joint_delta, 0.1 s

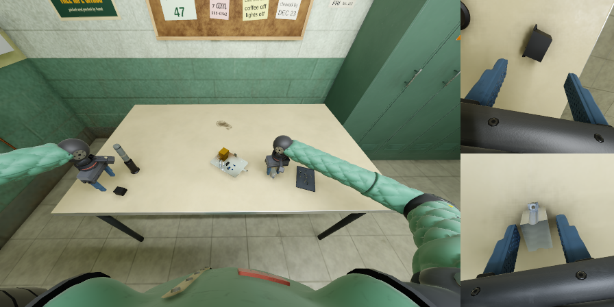R joints 39 50 -59 115 58 -92 48, 635 -243 28, 0 1 -100, -12 99 1, 45. L joints 93 89 -117 119 78 -70 -58, 530 567 110, 0 0 -100, -100 0 0, 70. Torso joints 728. Base. Head -1 47. Camera 139 2 726, 67 -1 -74, -1 -100 0

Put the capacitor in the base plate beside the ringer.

R494497497494492509498500
